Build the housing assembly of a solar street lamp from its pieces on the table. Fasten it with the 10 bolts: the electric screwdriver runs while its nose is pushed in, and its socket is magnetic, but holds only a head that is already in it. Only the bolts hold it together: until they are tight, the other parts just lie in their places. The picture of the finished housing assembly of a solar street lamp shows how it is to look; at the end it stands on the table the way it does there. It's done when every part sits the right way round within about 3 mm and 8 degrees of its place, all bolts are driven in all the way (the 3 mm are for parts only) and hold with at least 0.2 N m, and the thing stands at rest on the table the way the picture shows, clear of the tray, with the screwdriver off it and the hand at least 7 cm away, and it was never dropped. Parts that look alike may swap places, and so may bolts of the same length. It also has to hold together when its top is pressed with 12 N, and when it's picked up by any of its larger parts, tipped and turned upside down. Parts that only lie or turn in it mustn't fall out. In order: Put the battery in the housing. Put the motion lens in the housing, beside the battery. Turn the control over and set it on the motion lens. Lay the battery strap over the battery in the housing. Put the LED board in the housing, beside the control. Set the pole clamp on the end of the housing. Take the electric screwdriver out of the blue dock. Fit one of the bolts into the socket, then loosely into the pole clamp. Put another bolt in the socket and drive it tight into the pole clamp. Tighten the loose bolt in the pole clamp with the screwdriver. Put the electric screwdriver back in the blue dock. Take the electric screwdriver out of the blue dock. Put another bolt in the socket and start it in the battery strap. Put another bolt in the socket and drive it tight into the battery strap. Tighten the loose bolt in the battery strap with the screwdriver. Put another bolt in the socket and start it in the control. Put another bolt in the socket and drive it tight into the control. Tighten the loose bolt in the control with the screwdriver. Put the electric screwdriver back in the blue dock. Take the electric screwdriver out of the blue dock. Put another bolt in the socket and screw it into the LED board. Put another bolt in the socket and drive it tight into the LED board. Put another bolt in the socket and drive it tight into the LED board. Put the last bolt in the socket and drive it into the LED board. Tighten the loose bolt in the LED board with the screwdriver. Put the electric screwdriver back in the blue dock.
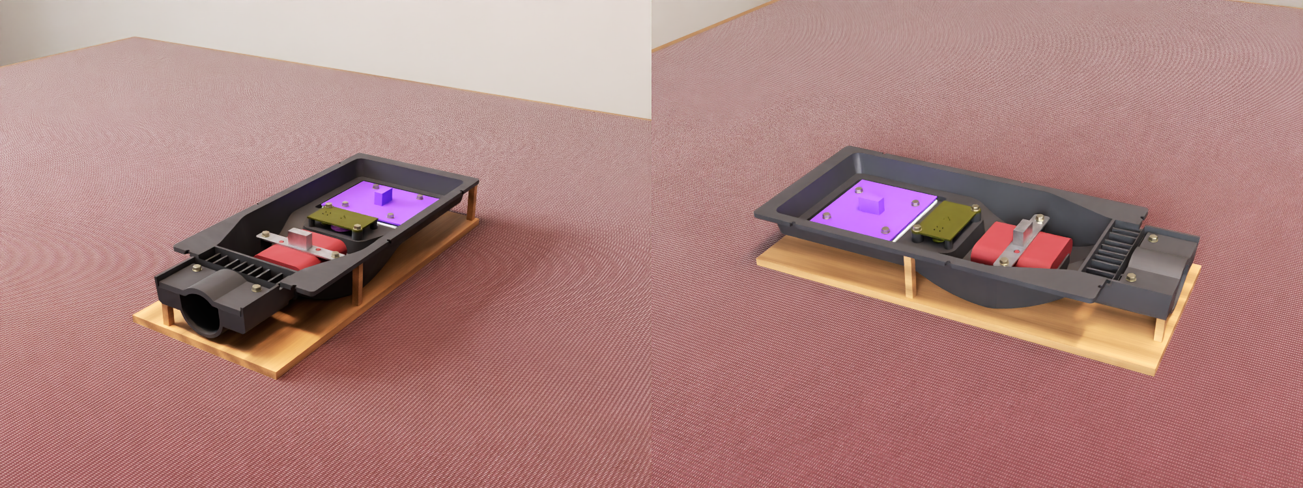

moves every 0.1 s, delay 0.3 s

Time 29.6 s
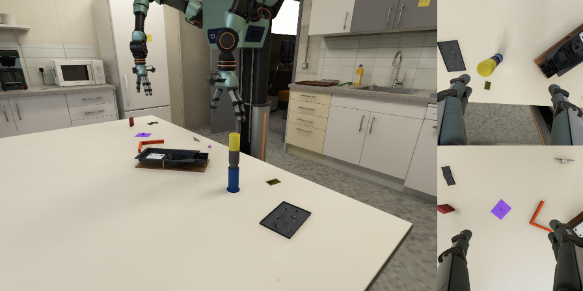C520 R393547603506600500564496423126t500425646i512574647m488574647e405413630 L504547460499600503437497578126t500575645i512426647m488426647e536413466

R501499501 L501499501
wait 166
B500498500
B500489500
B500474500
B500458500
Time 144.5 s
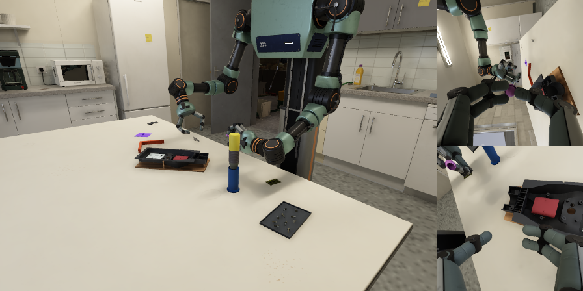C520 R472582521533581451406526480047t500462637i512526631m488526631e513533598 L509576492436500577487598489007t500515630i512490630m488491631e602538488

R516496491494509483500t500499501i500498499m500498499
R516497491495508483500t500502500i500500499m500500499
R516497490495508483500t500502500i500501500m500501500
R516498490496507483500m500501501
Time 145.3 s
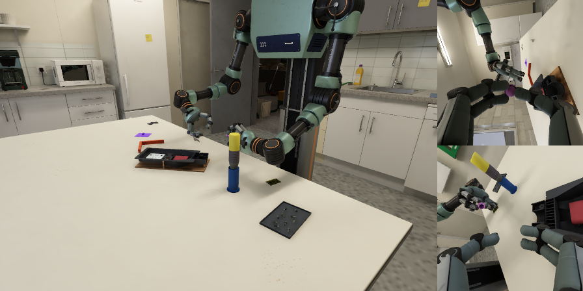C520 R485578511549550429426567496031t500475630i512523630m488523630e517534599 L509576492436500577487598489007t500515630i512490630m488491631e602538488

R517497491496504482500
R517497491497503482500
R517498490497502481500
R517498490497502481500
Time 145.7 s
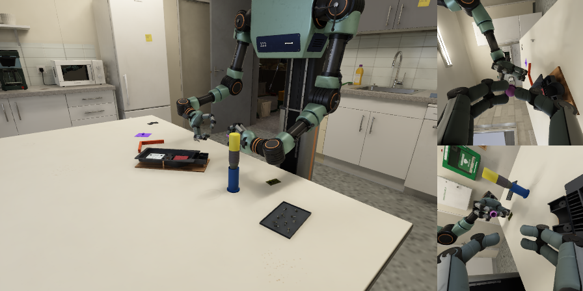C520 R491577507555531422446584496030t500476630i512523631m488523631e519535596 L509576492436500577487598489007t500515630i512490630m488491631e602538488

R518499488497501483500
R520499483498500488500
R519499482499500493500
R515499485
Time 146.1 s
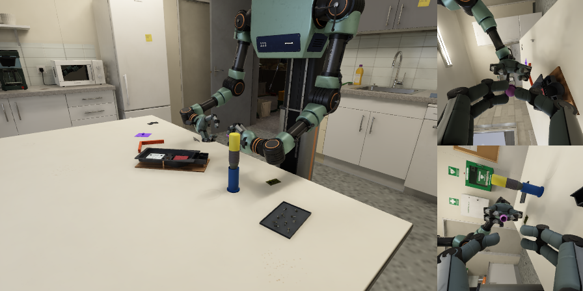C520 R498575502557513419470595494030t500476630i512523631m488523631e521536591 L509576492436500577487598489007t500515630i512490630m488491631e602538488

R509499491
R504499496500500500500
hold
hold
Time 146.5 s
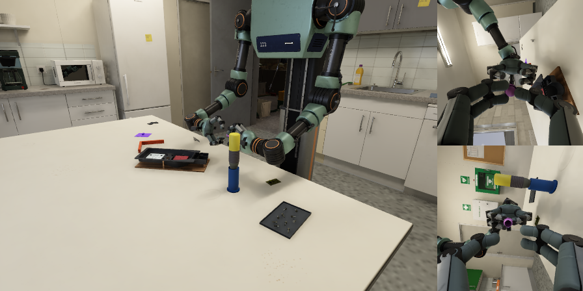C520 R505575496558504419482598492030t500476630i512523631m488523631e525537585 L509576492436500577487598489007t500515630i512490630m488491631e602538488

hold
Li500505498
R501499501
hold
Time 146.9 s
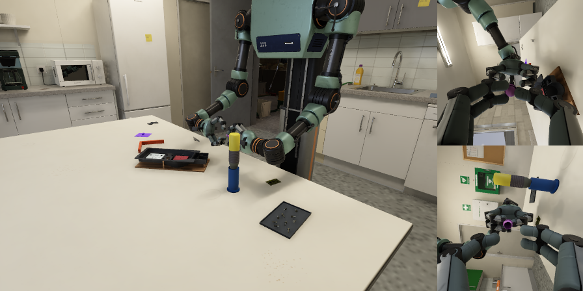C520 R505575495558504419482598492030t500476630i512523631m488523631e525537584 L509576492436500577487598489007t500515630i512490630m488491631e602538488

Li500505497
hold
hold
hold
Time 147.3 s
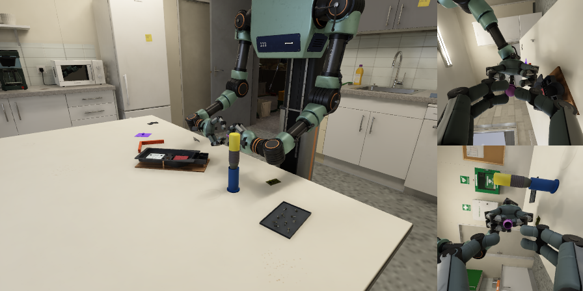C520 R505575495558504419482598492030t500476630i512523631m488523631e525537584 L509576492436500577487598489007t500515630i512490631m488491631e602538488

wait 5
R501499499
R504498493
R507497487
R509496486499501500500
R508496489
R507498492
R506499494
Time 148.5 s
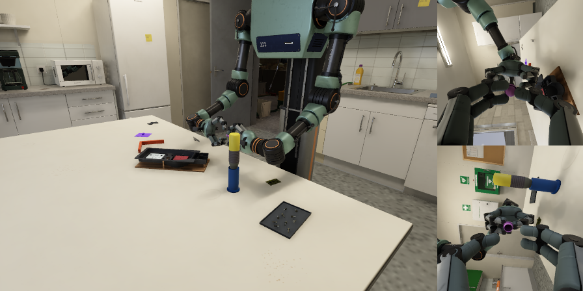C520 R507575492558504419482598492030t500476630i512523631m488523631e526537582 L509576492436500577487598489007t500515630i512490631m488491631e602538488

R504500497
hold
hold
Rt500504500i500495500m500495500
